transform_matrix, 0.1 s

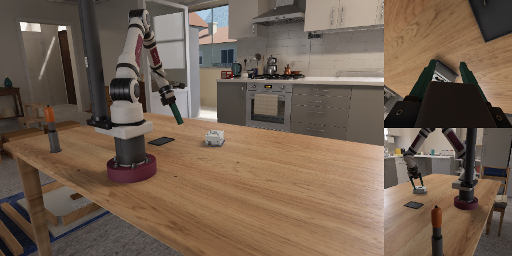R 348 80 108, 9 -42 -91, 59 75 -29, 50. Camera -507 -701 372, 74 62 -25, 63 -77 -3
matrix: -0.800 0.593 0.089 0.348 0.512 0.752 -0.415 0.080 -0.313 -0.286 -0.905 0.108; gripper: 0.050

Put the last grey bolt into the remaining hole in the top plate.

matrix: -0.856 0.511 0.074 0.336 0.469 0.830 -0.303 0.098 -0.216 -0.225 -0.950 0.104
